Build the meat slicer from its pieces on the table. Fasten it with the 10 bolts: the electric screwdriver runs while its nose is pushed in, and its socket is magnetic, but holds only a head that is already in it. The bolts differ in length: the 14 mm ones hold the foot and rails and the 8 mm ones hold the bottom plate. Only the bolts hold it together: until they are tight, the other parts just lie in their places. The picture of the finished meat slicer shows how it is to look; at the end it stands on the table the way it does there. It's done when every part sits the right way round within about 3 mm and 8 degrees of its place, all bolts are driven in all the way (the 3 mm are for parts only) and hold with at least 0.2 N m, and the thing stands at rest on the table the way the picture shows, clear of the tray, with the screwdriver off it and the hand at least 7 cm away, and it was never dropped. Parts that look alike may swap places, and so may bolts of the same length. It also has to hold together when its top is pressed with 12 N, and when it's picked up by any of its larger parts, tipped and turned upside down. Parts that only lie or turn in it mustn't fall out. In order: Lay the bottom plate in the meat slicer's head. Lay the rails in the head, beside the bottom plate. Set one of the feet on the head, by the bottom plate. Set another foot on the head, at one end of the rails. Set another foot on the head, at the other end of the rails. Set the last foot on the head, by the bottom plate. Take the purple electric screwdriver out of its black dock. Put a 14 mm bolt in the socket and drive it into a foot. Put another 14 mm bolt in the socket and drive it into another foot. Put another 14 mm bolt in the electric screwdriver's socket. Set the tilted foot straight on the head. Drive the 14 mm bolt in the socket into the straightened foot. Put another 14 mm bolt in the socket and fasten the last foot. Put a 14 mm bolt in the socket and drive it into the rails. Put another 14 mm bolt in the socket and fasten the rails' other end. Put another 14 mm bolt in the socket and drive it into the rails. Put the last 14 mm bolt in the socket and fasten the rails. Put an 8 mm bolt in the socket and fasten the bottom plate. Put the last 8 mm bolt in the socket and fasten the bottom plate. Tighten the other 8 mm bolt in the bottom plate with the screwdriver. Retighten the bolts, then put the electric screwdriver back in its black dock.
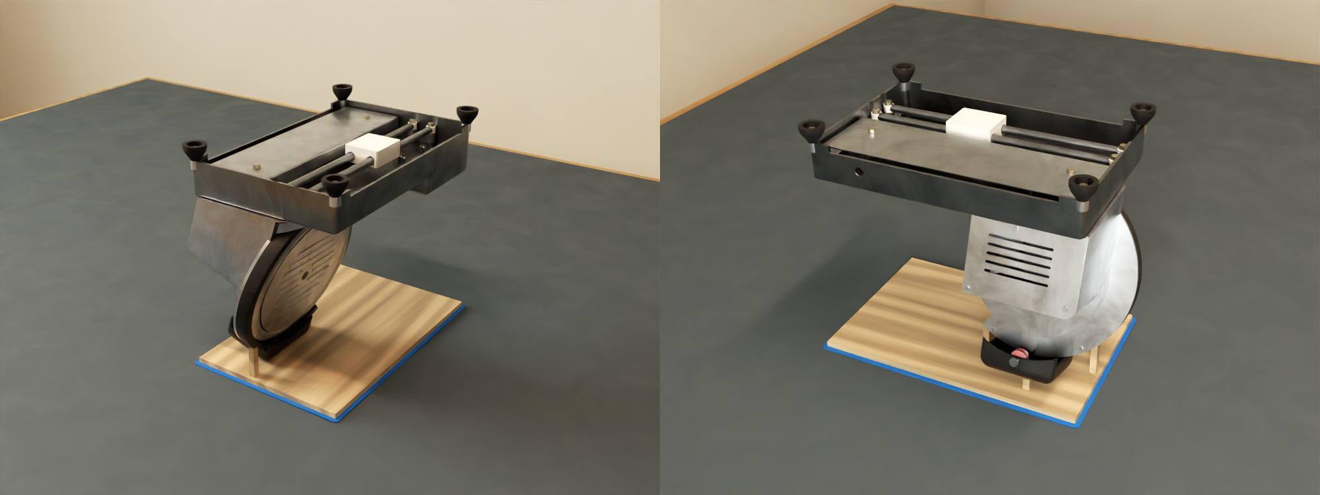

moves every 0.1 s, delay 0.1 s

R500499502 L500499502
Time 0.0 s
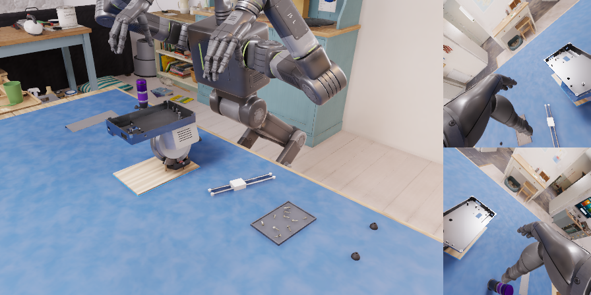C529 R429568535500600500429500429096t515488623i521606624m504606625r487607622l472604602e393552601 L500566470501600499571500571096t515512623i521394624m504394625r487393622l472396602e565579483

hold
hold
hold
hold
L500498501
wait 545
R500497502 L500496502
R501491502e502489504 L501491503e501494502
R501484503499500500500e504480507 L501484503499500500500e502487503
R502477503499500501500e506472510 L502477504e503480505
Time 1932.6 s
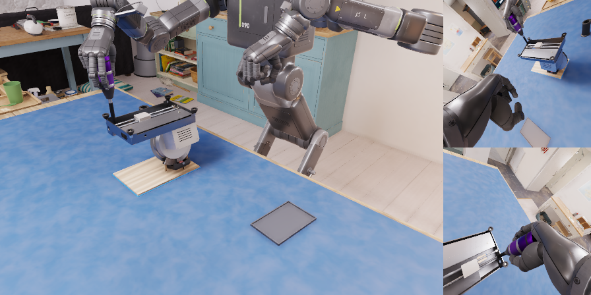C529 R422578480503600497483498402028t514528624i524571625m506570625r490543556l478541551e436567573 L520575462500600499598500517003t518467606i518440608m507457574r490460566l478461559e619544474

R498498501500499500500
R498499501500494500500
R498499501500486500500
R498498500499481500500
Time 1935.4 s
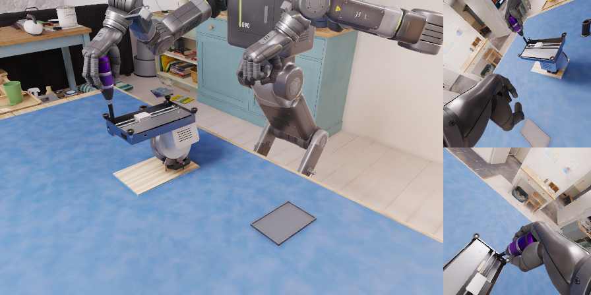C529 R421579480501600496438498422028t514528624i524571625m506571625r490543556l478541551e440569570 L520575463500600499598500517003t518467606i518440608m507457574r490460566l478461559e619544474

R499500501500480500500
R500500501500480500500
R501499501500480500500
R501499502499486500500t502533487
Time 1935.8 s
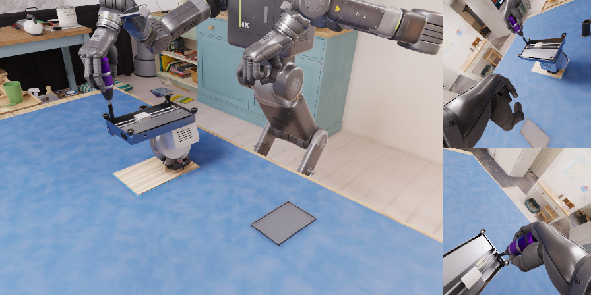C529 R421579480502600497461498408028t514528624i524571625m506570625r490543556l478541551e438568572 L520575463500600499598500517003t518467606i518440608m507457574r490460566l478461559e619544474

R500499502499493500500
hold
hold
hold
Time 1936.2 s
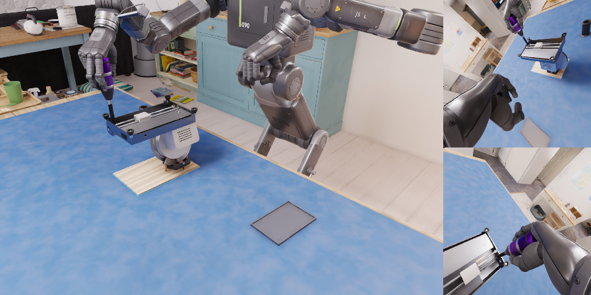C529 R421579480503600497470498405028t514528624i524571625m506571625r490543556l478541551e437568572 L520575463500600499598500517003t518467606i518440608m507457574r490460566l478461559e619544474

Re515511490
hold
hold
hold
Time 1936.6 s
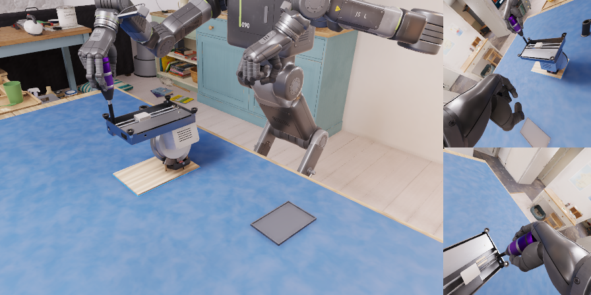C529 R421579480503600497470498405028t514528624i524571625m506571625r490543556l478541551e441571570 L520575463500600499598500517003t518467606i518440608m507457574r490460566l478461559e619544474

hold
hold
hold
hold
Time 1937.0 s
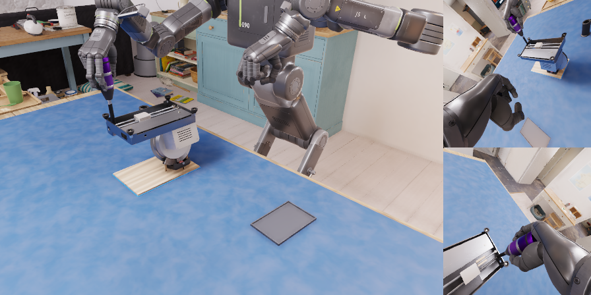C529 R421579480503600497470498405028t514528624i524571625m506571625r490543556l478541551e441571570 L520575463500600499598500517003t518467606i518440608m507457574r490460566l478461559e619544474

hold
hold
hold
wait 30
R500500502500498500500
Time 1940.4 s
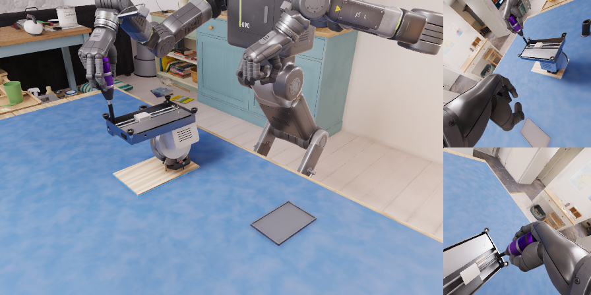C529 R421579480503600497470498405028t514528624i524571625m506571625r490543556l478541551e441571570 L520575463500600499598500517003t518467606i518440608m507457574r490460566l478461559e619544474

R500502502500492500500
R500504503500486500500
R500505503500489500500
R500506502
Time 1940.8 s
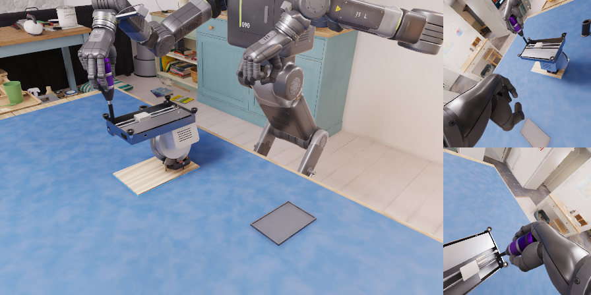C529 R422579480503600497481497402028t514528624i524571625m506571625r490543556l478541551e441570570 L520575463500600499598500517003t518467606i518440608m507457574r490460566l478461559e619544474

R500506502
R499506502t509533487i498488497
R498506502t513533487m498480492r500500499
R498507502
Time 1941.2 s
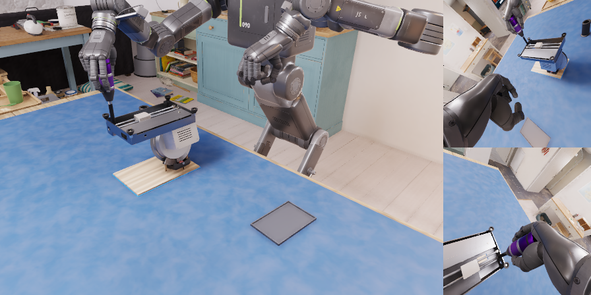C529 R422580480503600496484497401028t510528624i525570625m507571625r490543556l478541551e440571571 L520575463500600499598500518003t518467606i518440608m507457574r490460566l478461559e619544474

R499508502
Ri498487497
Rm500482493
R499509501
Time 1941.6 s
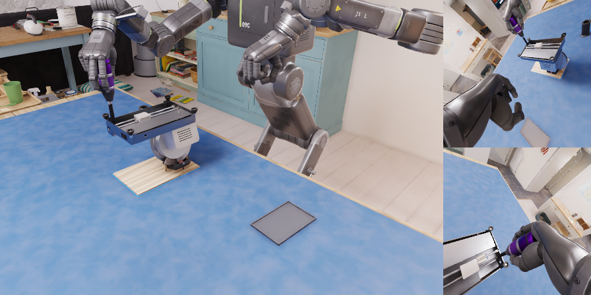C529 R422580480502600496483496401028t513528624i524570625m506571624r490543556l478541551e440571571 L520575463500600499598500517003t518467606i518440608m507457574r490460566l478461559e619544474

hold
hold
hold
hold
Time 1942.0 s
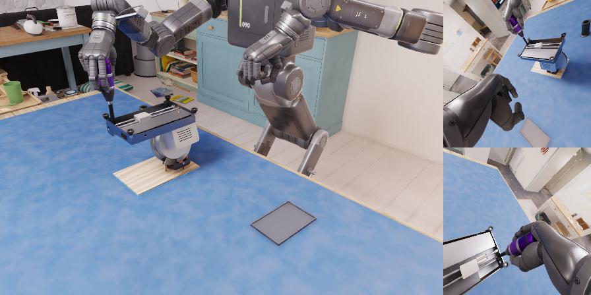C529 R422580480502600496483497402028t513528624i525570625m506571624r490543556l478541551e440571571 L520575463500600499598500517003t518467606i518440608m507457574r490460566l478461559e619544474

hold
hold
Rt507533486i497486497
hold
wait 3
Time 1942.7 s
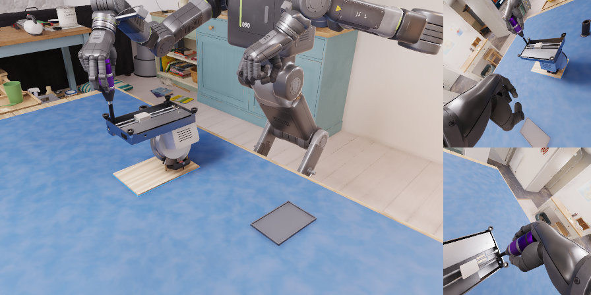C529 R422580480502600496483497402028t514528624i524571625m506571624r490543556l478541551e440571571 L520575463500600499598500517003t518467606i518440608m507457574r490460566l478461559e619544474

Rt505533486
Ri498485496
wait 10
R500507502
R499505502
R499502502
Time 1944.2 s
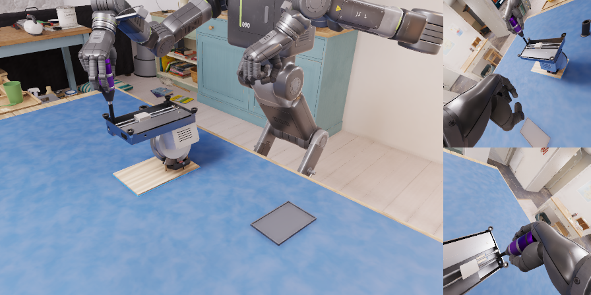C529 R422580480502600496483497402028t514528624i524571625m506571624r490543556l478541551e440571571 L520575463500600499598500517003t518467606i518440608m507457574r490460566l478461559e619544474

R499497501
R500490501
R500485502t504533486
R500482502
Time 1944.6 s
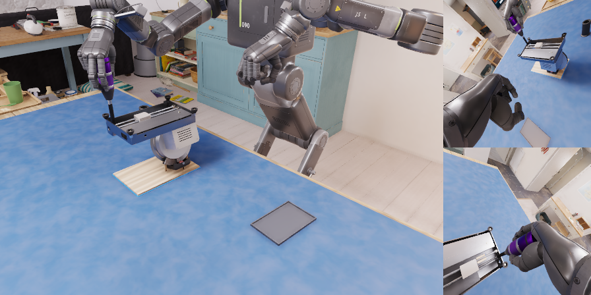C529 R421579480503600497483498401028t515528624i524571625m506571624r490543556l478541551e440570570 L520575463500600499598500517003t518467606i518440608m507457574r490460566l478461559e619544474

R501481502
hold
hold
hold
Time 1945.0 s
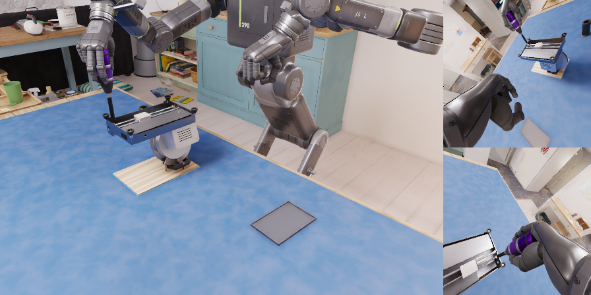C529 R422574480503600497483498401028t515528624i524571625m506570624r490543556l478541551e440567569 L520575463500600499598500517003t518467606i518440608m507457574r490460566l478461559e619544474

hold
hold
hold
hold
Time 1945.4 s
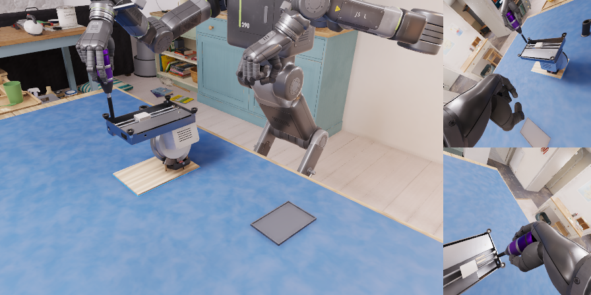C529 R421574480503600497483498401028t515528624i524571625m506570624r490543556l478541551e440567569 L520575463500600499598500517003t518467606i518440608m507457574r490460566l478461559e619544474

Rt503533486
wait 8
Rt503533486
hold
hold
hold
hold
hold
Rt502533486
hold
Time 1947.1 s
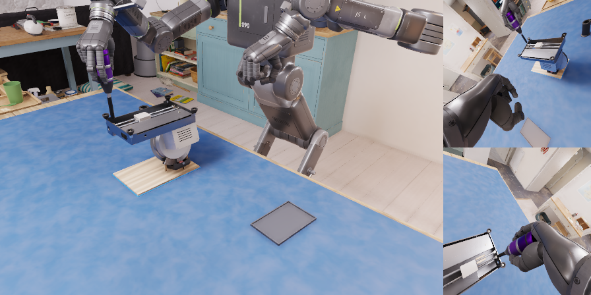C529 R421574480503600497483498401028t514528624i524571625m506570624r490543556l478541551e440567569 L520575463500600499598500517003t518467606i518440608m507457574r490460566l478461559e619544474

hold
hold
hold
hold
hold
Rt504533486
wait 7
R500497502
hold
hold
hold
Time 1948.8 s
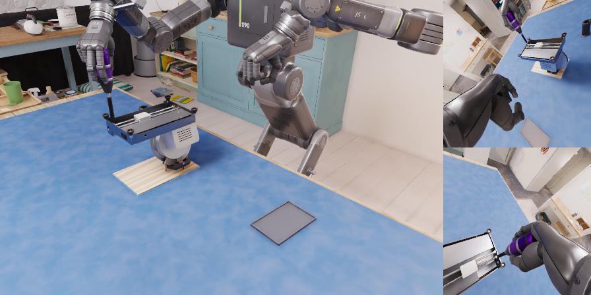C529 R421574480503600497483498401028t513528624i524571625m506571624r490543556l478541551e440567569 L520575463500600499598500517003t518467606i518440608m507457574r490460566l478461559e619544474

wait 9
Rm500483494
hold
hold
hold
hold
Rt505533486
hold
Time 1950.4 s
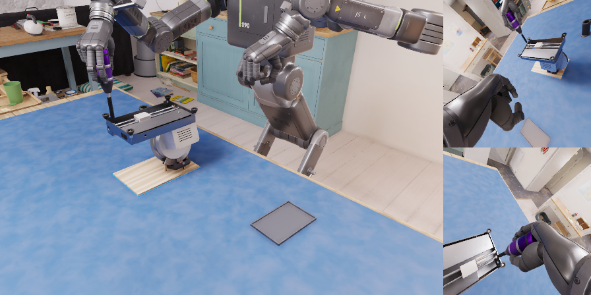C529 R421574480503600497483498401028t513528624i524571625m506571625r490543556l478541551e440567569 L520575463500600499598500517003t518467606i518440608m507457574r490460566l478461559e619544474

hold
hold
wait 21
Rt503533486
hold
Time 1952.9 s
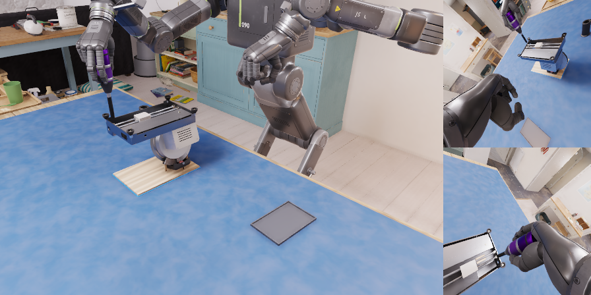C529 R421574480503600497483498401028t514528624i524571625m506571625r490543556l478541551e440567569 L520575463500600499598500517003t518467606i518440608m507457574r490460566l478461559e619544474

hold
hold
R500498502499500500500
R501496503496500502500
